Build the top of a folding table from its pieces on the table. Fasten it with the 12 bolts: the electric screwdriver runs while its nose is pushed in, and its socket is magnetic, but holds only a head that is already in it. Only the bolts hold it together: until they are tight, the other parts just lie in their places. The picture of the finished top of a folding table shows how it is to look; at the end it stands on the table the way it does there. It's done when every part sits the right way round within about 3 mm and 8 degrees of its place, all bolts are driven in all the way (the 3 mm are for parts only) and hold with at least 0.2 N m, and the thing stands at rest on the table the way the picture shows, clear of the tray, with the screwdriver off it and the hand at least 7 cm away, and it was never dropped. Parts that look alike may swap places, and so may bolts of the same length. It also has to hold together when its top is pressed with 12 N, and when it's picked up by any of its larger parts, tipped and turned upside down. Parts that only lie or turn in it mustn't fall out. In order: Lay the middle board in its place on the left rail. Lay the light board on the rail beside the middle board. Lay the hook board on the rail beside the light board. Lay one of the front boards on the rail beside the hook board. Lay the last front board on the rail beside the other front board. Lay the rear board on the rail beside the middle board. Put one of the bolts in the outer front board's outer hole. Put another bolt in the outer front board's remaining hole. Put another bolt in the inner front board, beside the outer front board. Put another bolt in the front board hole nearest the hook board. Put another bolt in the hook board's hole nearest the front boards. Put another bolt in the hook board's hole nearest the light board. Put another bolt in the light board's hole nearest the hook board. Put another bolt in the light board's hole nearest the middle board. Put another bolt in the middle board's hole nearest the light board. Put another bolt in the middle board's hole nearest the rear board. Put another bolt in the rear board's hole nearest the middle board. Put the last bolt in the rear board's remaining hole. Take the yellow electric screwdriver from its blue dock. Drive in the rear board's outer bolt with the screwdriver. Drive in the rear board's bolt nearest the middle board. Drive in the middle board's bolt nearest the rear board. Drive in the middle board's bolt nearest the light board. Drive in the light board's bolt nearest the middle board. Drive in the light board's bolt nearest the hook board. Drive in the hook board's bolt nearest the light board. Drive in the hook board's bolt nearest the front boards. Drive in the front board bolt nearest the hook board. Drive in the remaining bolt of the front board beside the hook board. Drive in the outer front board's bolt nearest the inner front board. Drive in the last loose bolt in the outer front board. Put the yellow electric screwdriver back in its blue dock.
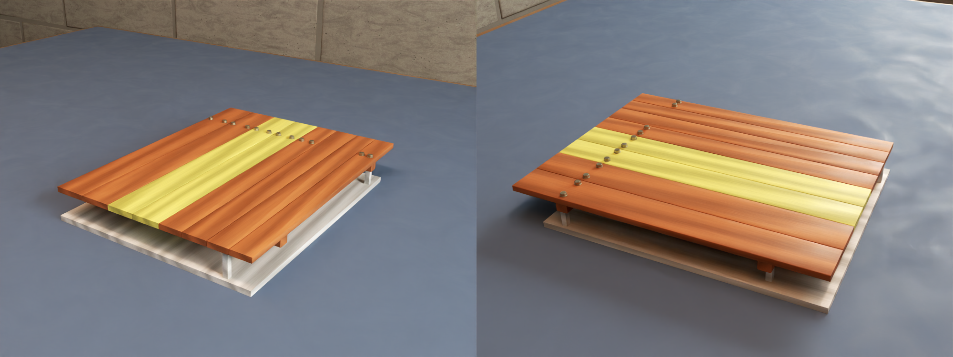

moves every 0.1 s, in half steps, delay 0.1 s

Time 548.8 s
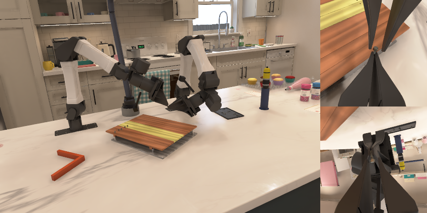C517 R505568502590543504497496600012 L502578500414551498495495600002

R502500501500500500497
hold
R501500503500500500497
hold
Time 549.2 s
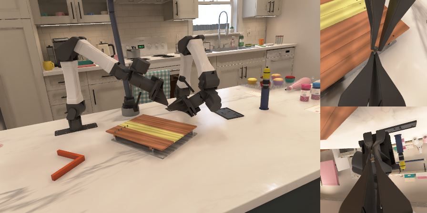C517 R505568502590543504498496600006 L502578500414551498495494600002

R501500503
R501500503501500498507
hold
hold
hold
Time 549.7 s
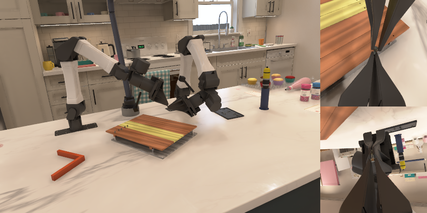C517 R505568502590543504498496600006 L502578500414551498495494600002

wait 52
L498498499500500500515
L498498499500500500507
hold
hold
R499498502
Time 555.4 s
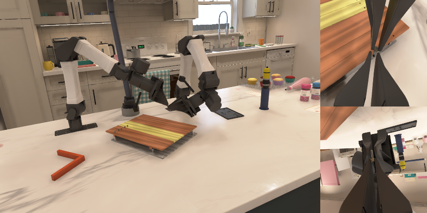C517 R505568502590543504498496600006 L502578500414551498495494600008

R495494502
R485492500 L503498499
R474492494497498501500 L508498501
R463500485495494507500 L514496502498502499500
R451508473490492513500 L525492502496504498500
